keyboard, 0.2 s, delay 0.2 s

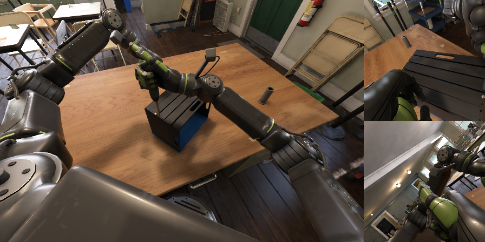R -134 212 285, -82 -10 -57, -55 -17 82, 0, tips 64 95 80, 22 35 62, 6 32 57, -11 29 54, -28 42 70. L -110 352 454, 1 96 -27, -98 -4 -19, 0, tips 17 -35 105, 19 -58 107, 7 -43 72, -10 -40 64, -21 -39 58. Base. Camera 609, 0 81 59, 100 0 0

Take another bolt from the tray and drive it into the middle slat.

R> w1 L> a27 f22 w2 k3 q14 l1
